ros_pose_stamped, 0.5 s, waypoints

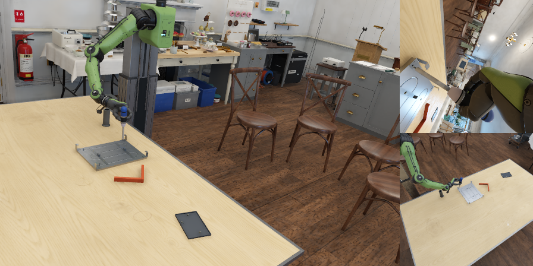R 422 -484 911, 89 -37 -25, 39 92 5, 25, tips 15 27 124, 23 67 125, 6 67 124, -10 43 56. Base. Camera 1862 -1502 1657, -60 69 -40, 70 70 15
pose: {position: {x: 0.4220, y: -0.4840, z: 0.9115}, orientation: {x: 0.175, y: 0.772, z: -0.102, w: 0.602}}
gripper: {position: 0.0250}
thumb: {thumb_x: 0.0154, thumb_y: 0.0273, thumb_z: 0.1236}
index: {index_x: 0.0234, index_y: 0.0675, index_z: 0.1250}
middle: {middle_x: 0.0063, middle_y: 0.0672, middle_z: 0.1243}
ring: {ring_x: -0.0099, ring_y: 0.0428, ring_z: 0.0557}
base: {forward: 0.0000, left: 0.0000, turn_left: 0.000}

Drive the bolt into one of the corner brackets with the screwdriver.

pose: {position: {x: 0.4222, y: -0.4829, z: 0.9080}, orientation: {x: 0.181, y: 0.771, z: -0.107, w: 0.601}}
gripper: {position: 0.0103}
thumb: {thumb_x: 0.0164, thumb_y: 0.0533, thumb_z: 0.1146}
index: {index_x: 0.0216, index_y: 0.0542, index_z: 0.1210}
middle: {middle_x: 0.0055, middle_y: 0.0543, middle_z: 0.1195}
ring: {ring_x: -0.0099, ring_y: 0.0429, ring_z: 0.0557}
base: {forward: -0.0001, left: 0.0000, turn_left: 0.000}
